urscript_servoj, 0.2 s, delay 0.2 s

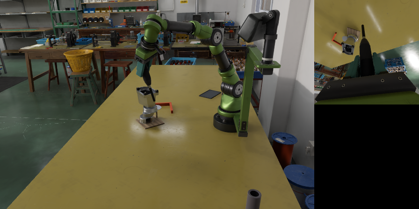R joints -41 26 5 55 -74 125 21, 402 242 367, 30 -35 -89, 45 87 -19, 37. Camera 173 1244 648, 16 -91 -39, -99 -16 -4
servoj([-0.7077, 0.4563, 0.0912, 0.9518, -1.2947, 2.1764, 0.3625])
rq_move(155)

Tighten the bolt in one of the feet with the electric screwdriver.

servoj([-0.6148, 0.4088, -0.0297, 1.0057, -1.3345, 2.2064, 0.5928])
rq_move(255)
